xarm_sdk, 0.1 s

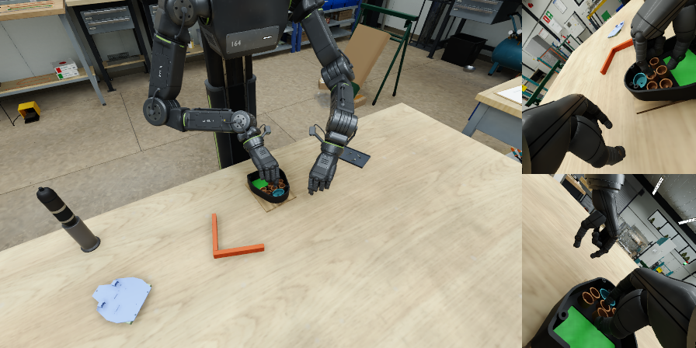R 468 -127 39, 27 -1 -96, 96 9 27, 11, tips 12 23 105, 12 56 105, 5 37 58, -8 33 54, -18 33 49. L 557 -30 44, 0 0 -100, -49 87 0, 18, tips 13 -18 104, 12 -61 105, 5 -37 62, -8 -34 56, -18 -33 50. Base. Camera 944 -423 617, -63 34 -70, 49 87 -1
right.set_servo_cartesian([467.8, -127.2, 39.5, 164.4, 1.7, 94.6])
right.set_gripper_position(115)
right.move_thumb(12.3, 23.1, 104.5)
right.move_index(12.4, 56.1, 105.3)
right.move_middle(5.1, 37.1, 58.4)
right.move_ring(-8.5, 33.3, 54.0)
right.move_little(-18.0, 32.6, 49.0)
left.set_servo_cartesian([557.4, -29.7, 44.1, 180.0, 0.0, -150.5])
left.set_gripper_position(193)
left.move_thumb(12.9, -18.0, 104.5)
left.move_index(12.3, -61.0, 105.4)
left.move_middle(5.2, -36.8, 62.4)
left.move_ring(-7.9, -33.6, 55.6)
left.move_little(-18.1, -33.0, 50.0)
base.move(0.0, 0.0, 0.0)

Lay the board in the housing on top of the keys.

right.set_servo_cartesian([467.2, -126.9, 54.0, 165.1, 1.1, 93.9])
right.set_gripper_position(113)
right.move_thumb(12.3, 23.3, 104.5)
right.move_index(12.4, 56.3, 105.3)
right.move_middle(5.2, 37.1, 60.3)
right.move_ring(-8.5, 33.3, 54.9)
right.move_little(-18.1, 32.7, 49.9)
left.set_servo_cartesian([557.6, -29.7, 44.1, 180.0, 0.0, -150.5])
left.set_gripper_position(187)
left.move_thumb(13.1, -18.0, 104.5)
left.move_index(12.1, -60.8, 105.4)
left.move_middle(5.1, -36.3, 61.9)
left.move_ring(-7.9, -33.6, 55.7)
left.move_little(-18.0, -33.0, 50.1)
